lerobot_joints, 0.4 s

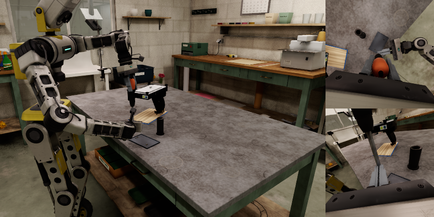R joints 30 34 -59 73 136 -54 74, 420 -34 862, 1 98 -21, 100 -1 0, 1. L joints 98 16 -97 103 84 -77 61, 425 -26 1046, 23 -12 -97, -45 -89 0, 34. Torso joints 483. Base. Camera 567 -1196 1336, 1 95 -32, 100 -1 0
{"right_j1.pos": 30.5, "right_j2.pos": 33.7, "right_j3.pos": -58.9, "right_j4.pos": 73.2, "right_j5.pos": 136.0, "right_j6.pos": -53.7, "right_j7.pos": 73.6, "right_grip.pos": 1, "left_j1.pos": 98.1, "left_j2.pos": 15.6, "left_j3.pos": -96.5, "left_j4.pos": 102.7, "left_j5.pos": 83.6, "left_j6.pos": -76.8, "left_j7.pos": 61.5, "left_grip.pos": 31, "t1.pos": 482.6, "forward.pos": 0.0, "left.pos": 0.0, "turn_left.pos": 0.0}

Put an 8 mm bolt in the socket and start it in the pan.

{"right_j1.pos": 30.5, "right_j2.pos": 33.8, "right_j3.pos": -58.9, "right_j4.pos": 73.4, "right_j5.pos": 136.0, "right_j6.pos": -53.6, "right_j7.pos": 73.8, "right_grip.pos": 13, "left_j1.pos": 98.1, "left_j2.pos": 15.6, "left_j3.pos": -96.5, "left_j4.pos": 102.8, "left_j5.pos": 83.7, "left_j6.pos": -76.7, "left_j7.pos": 61.4, "left_grip.pos": 22, "t1.pos": 482.7, "forward.pos": 0.0, "left.pos": 0.0, "turn_left.pos": 0.0}
